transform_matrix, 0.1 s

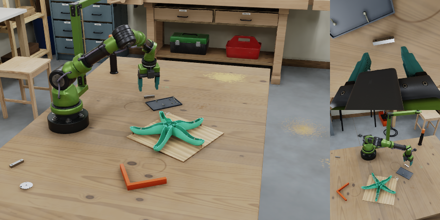R 246 358 52, -10 19 -98, -86 -50 0, 70. Camera 788 -1380 809, -23 87 -44, 97 25 -1
matrix: 0.491 -0.865 -0.103 0.246 -0.845 -0.502 0.185 0.358 -0.212 -0.004 -0.977 0.052; gripper: 0.070

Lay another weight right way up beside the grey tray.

matrix: 0.491 -0.865 -0.102 0.246 -0.847 -0.502 0.173 0.358 -0.201 0.002 -0.980 0.051; gripper: 0.063
